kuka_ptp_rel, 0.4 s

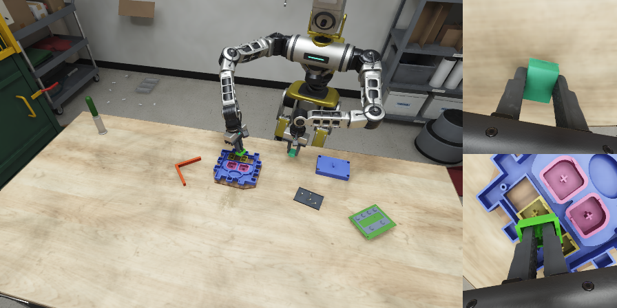R joints 94 30 -120 66 -60 60 -50, 549 -183 87, -2 23 -97, 97 -24 -8, 9. L joints 69 20 -88 93 -109 86 72, 416 39 55, -1 0 -100, -3 -100 0, 30. Torso joints 399. Base. Camera 1387 198 983, -63 -32 -71, -45 89 0

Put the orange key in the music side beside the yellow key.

R: PTP_REL {A1 1.72, A2 -5.85, A3 -5.47, A4 -1.65, A5 -5.53, A6 1.61, A7 -12.58}
R: GRIP(0.0)
L: PTP_REL {A1 0.35, A2 0.08, A3 0.24, A4 0.32, A5 0.35, A6 0.41, A7 0.13}
L: GRIP(19.6)
SET_torso({t1 -3.9})
